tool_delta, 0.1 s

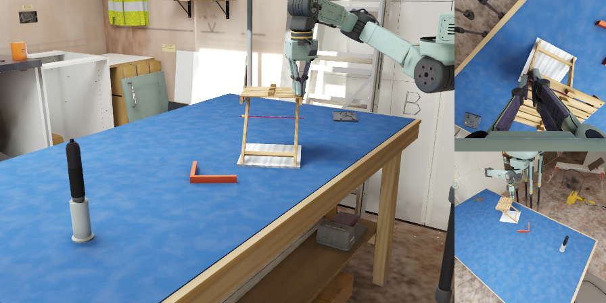R 217 302 1500, 0 100 3, -96 1 -27, 5. Base. Camera 529, 0 32 95, 100 1 0

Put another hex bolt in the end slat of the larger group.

R499499501500500500495 B500500500
